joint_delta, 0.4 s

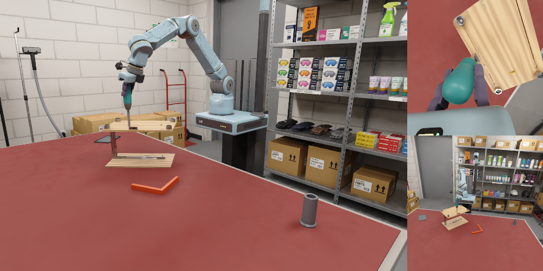R joints -5 40 7 77 -46 69 -115, 679 37 335, 17 -30 -94, -87 -49 0, 34. Torso joints 589. Base. Camera 1227 1086 450, -66 -70 -26, -73 68 1

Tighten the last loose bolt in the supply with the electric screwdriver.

R501499500507501491506466
